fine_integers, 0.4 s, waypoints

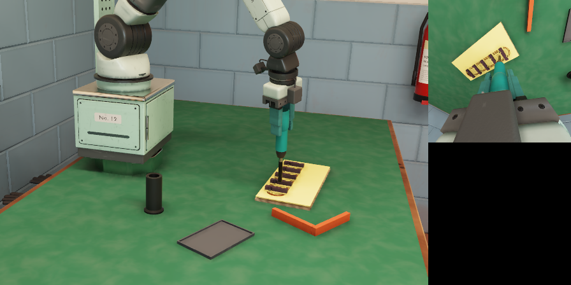R 454 -115 193, 3 18 -98, -50 -85 -17, 34. Camera 577 -1385 552, -21 93 -31, 97 24 4
45375,-11512,19304,-28570,7728,218,3409

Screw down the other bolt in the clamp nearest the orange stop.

47276,-10297,19241,-29552,10239,-110,32
